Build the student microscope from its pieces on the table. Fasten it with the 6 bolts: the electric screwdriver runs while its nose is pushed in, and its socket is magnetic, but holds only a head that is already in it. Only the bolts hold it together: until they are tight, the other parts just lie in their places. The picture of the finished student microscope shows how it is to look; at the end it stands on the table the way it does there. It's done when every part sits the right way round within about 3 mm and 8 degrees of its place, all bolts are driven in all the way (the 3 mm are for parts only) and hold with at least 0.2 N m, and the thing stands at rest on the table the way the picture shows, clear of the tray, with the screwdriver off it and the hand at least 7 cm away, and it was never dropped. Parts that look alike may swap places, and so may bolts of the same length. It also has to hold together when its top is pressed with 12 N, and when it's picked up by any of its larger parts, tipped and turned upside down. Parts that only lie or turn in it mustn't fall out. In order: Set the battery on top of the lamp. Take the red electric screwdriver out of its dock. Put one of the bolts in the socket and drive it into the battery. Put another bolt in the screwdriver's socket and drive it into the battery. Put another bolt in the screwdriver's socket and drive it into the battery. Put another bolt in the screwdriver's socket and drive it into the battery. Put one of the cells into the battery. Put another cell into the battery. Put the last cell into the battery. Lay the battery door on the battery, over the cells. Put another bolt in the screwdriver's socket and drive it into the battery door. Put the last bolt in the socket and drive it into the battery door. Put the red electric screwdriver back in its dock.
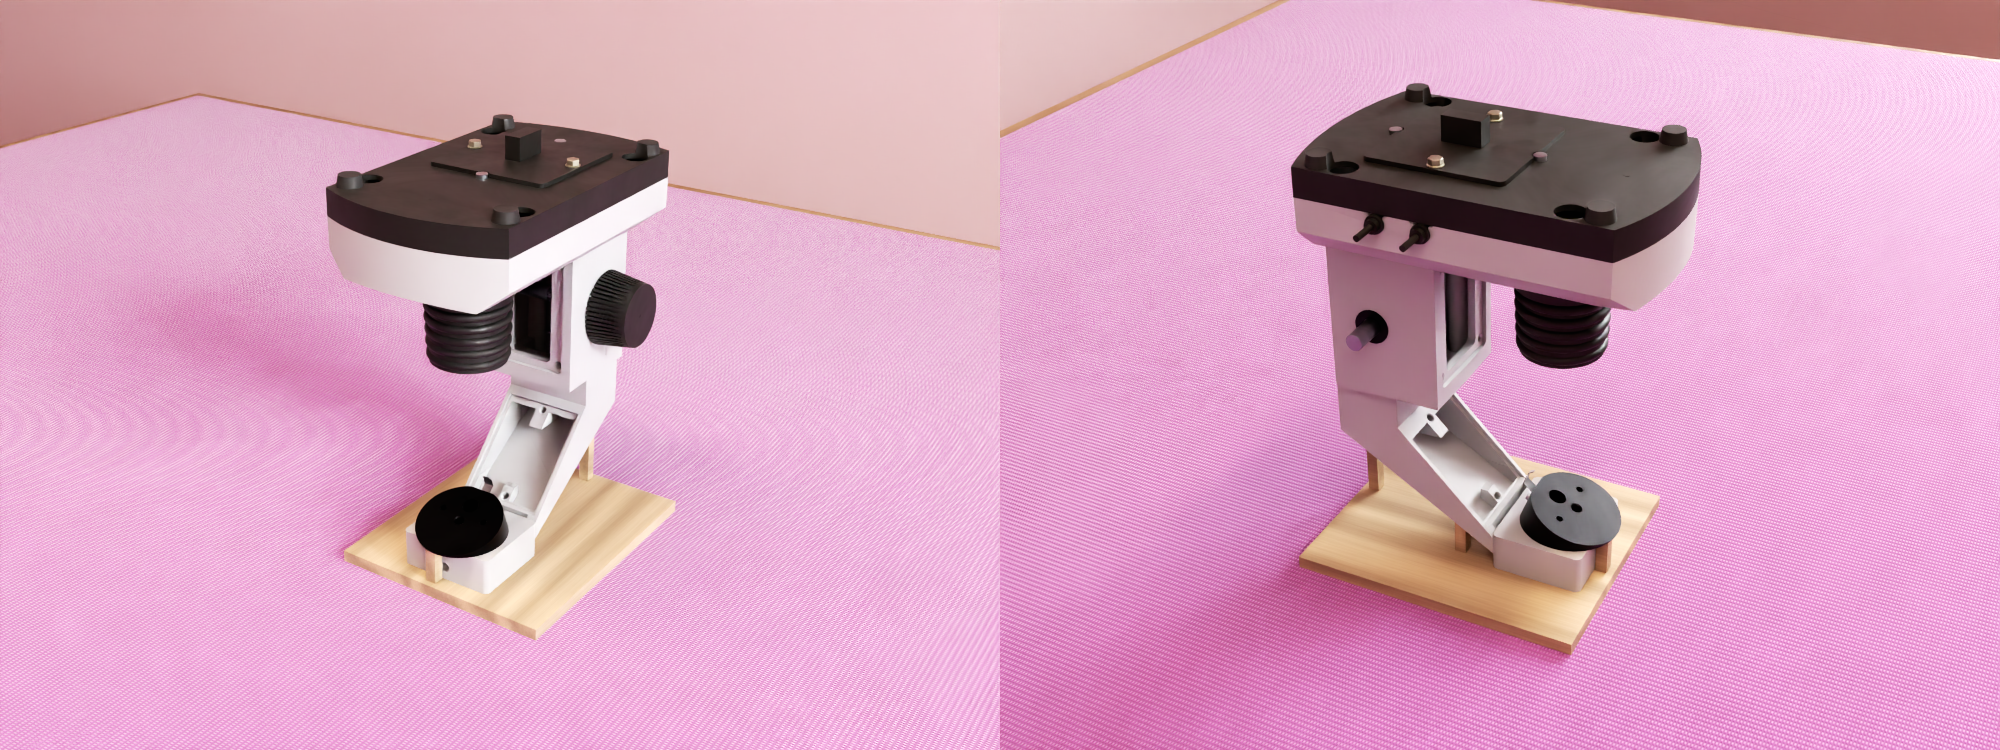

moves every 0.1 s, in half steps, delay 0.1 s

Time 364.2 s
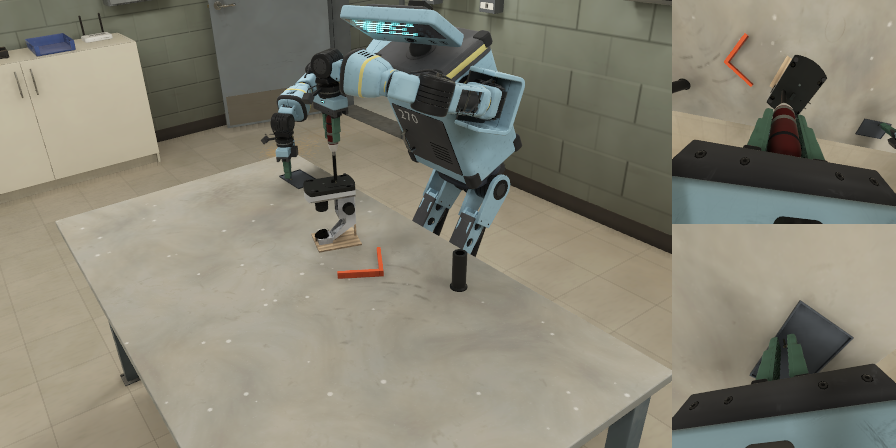C528 R442736798500600500519500598012e479654861 L489653673500600500447500585031e555613635

hold
hold
hold
hold
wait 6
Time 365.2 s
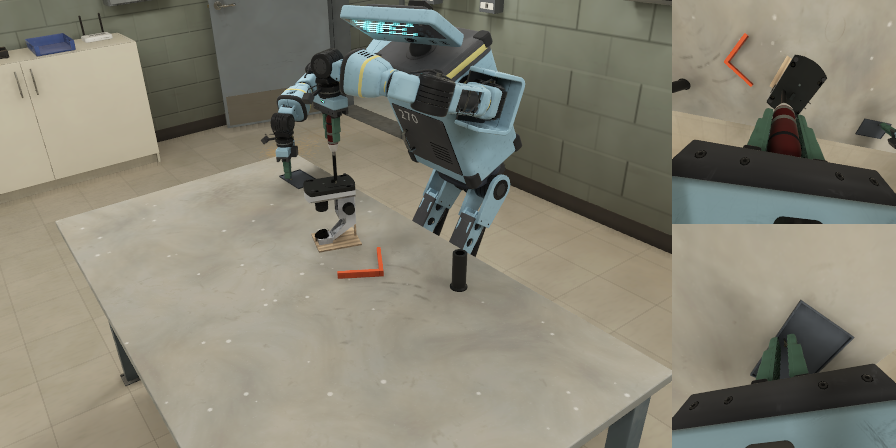C528 R442736798500600500519500598012e479654861 L489653673500600500447500585031e555613635

hold
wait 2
R500500500500498500500
R506502500499492499500
R510502499499484499500
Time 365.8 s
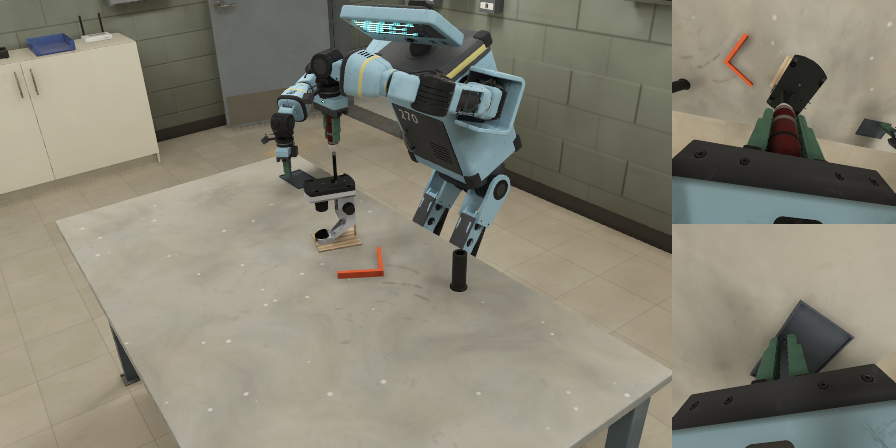C528 R442736798500600500519500598012e479654861 L489653673500600500447500585031e555613635

R513504499500482500500
R511504498499482501500
R511504498500480500500
R510504499500482500500
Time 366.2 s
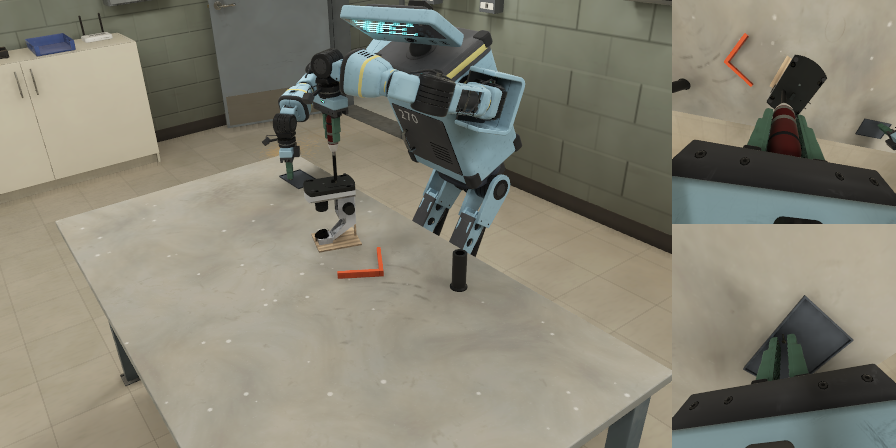C528 R445736798500600499507501600012e480654861 L489653673500600500447500585031e555613635

R510506499500486500500
R506506500500490500500
R503508500
R500510500
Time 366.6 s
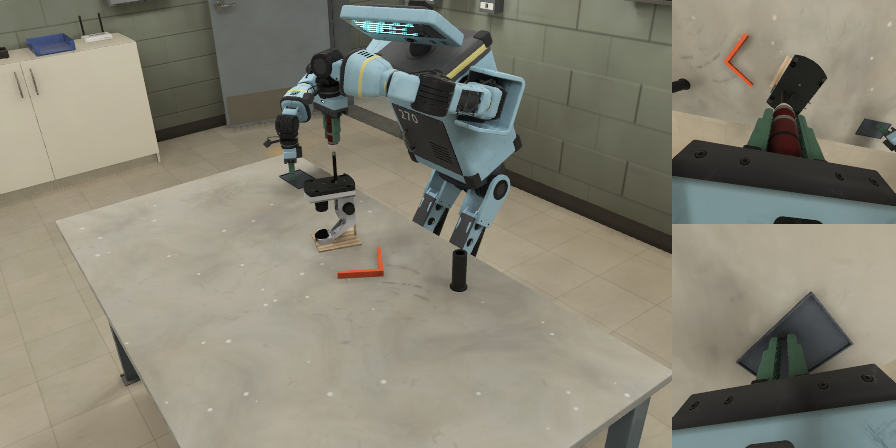C528 R447738798500600500495500600012e480654862 L489653673500600500447500585031e555613635

R500510500
R500510500
R500510500
R500500500
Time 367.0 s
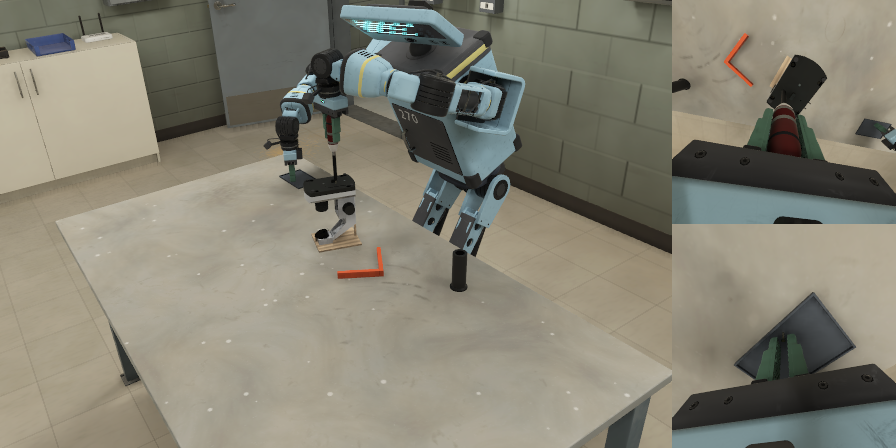C528 R447739798500600500495500600012e480655861 L489653673500600500447500585031e555613635

hold
hold
hold
hold
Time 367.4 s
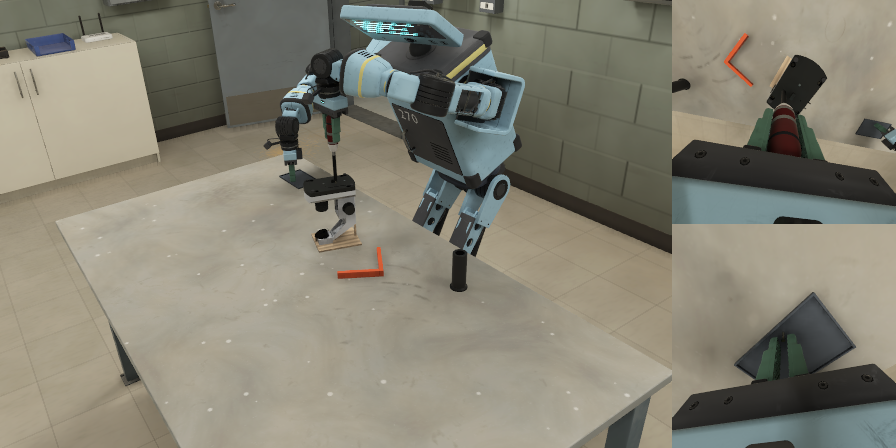C528 R447739798500600500495500600012e480655861 L489653673500600500447500585031e555613635

hold
R500500500500500500497
R500500500500500500508
R500500500500500500497
hold
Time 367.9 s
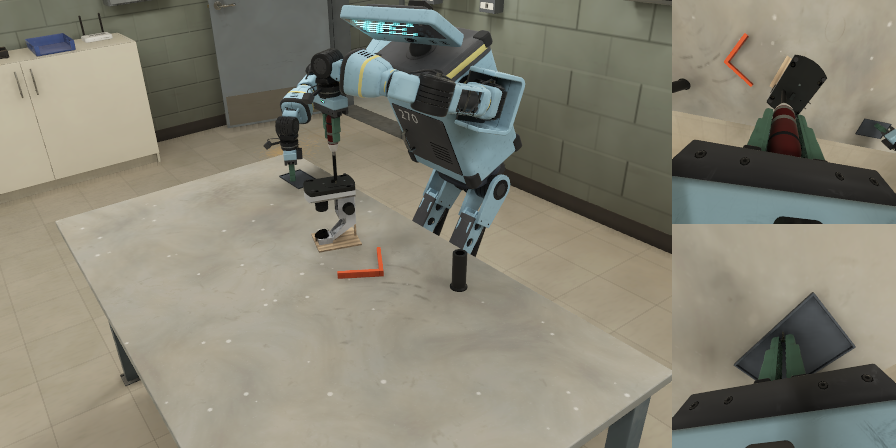C528 R447739798500600500495500600009e480655861 L489653673500600500447500585031e555613635

hold
hold
hold
hold
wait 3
